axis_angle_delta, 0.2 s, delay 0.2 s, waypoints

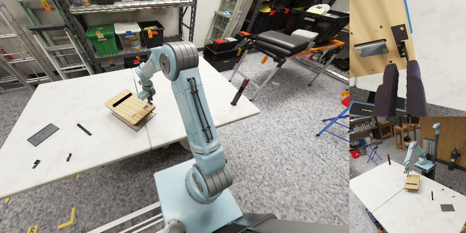R 599 115 139, -1 -1 -100, 56 -83 0, 11. Base. Camera 11 159 672, 59 -21 -78, -34 -94 0

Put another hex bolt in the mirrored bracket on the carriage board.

position: 0.3 -0.1 1.3; rotation: -0.16 0.17 0.97 4.9
base: 0.0 0.0 0.0
